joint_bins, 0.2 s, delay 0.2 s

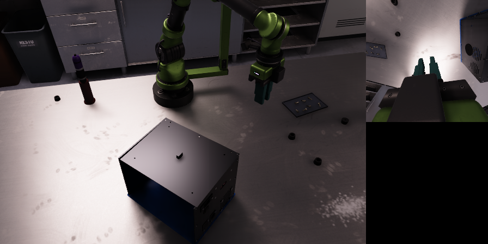R joints -27 18 9 86 -30 91 -28, 357 238 1001, 0 0 -100, 60 -80 0, 16. Camera 1039 -63 1587, -72 7 -69, 13 99 -4

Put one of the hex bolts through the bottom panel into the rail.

125 129 138 138 129 115 102 45
